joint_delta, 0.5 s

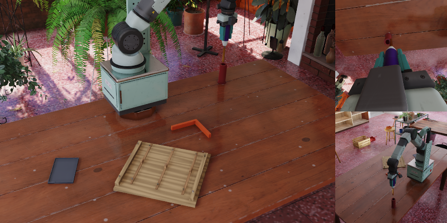R joints -84 39 12 85 -9 57 94, -16 518 277, 0 0 -100, 8 -100 0, 35. Camera 1553 -698 1068, -73 42 -54, 48 88 2

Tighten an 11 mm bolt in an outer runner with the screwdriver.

R639395508675510427338490
